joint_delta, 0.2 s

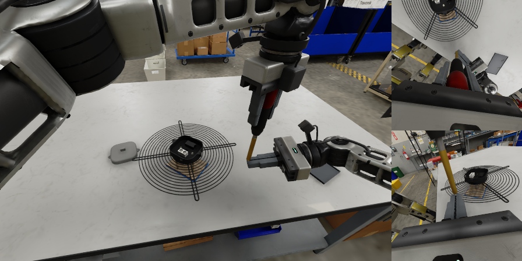R joints 46 62 -67 93 -27 57 -99, 422 -151 887, 1 97 -23, 100 -2 0, 2. L joints 108 -14 -87 57 -75 97 105, 423 -138 1040, 0 0 -100, 53 -85 0, 35. Torso joints 365. Base. Head 0 40. Camera 125 0 1248, 77 0 -64, 0 -100 0

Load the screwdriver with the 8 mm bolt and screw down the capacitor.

R496503502505504499497498 L494499509500491505338490 B500500500 E499500
